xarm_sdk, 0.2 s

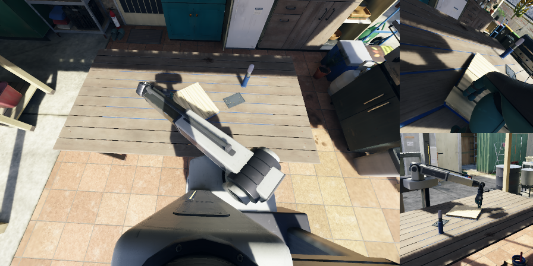R 606 445 34, 1 0 -100, 54 -84 0, 58, tips 15 11 122, 23 84 123, 7 84 123, -8 31 78, -18 32 70. Base. Camera 10 175 884, 36 1 -93, 3 -100 0
arm.set_servo_cartesian([605.8, 444.7, 34.5, 179.9, -0.5, 32.9])
arm.set_gripper_position(527)
arm.move_thumb(14.9, 11.4, 122.0)
arm.move_index(23.4, 84.3, 123.3)
arm.move_middle(6.6, 84.0, 122.9)
arm.move_ring(-8.2, 31.0, 77.9)
arm.move_little(-18.2, 31.9, 70.1)
base.move(0.0, 0.0, 0.0)

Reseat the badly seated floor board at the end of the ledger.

arm.set_servo_cartesian([605.0, 445.6, 33.3, 180.0, -0.5, 32.9])
arm.set_gripper_position(521)
arm.move_thumb(15.4, 10.6, 122.5)
arm.move_index(23.6, 84.6, 123.2)
arm.move_middle(5.7, 83.0, 122.9)
arm.move_ring(-8.2, 31.0, 77.7)
arm.move_little(-18.0, 32.2, 70.2)
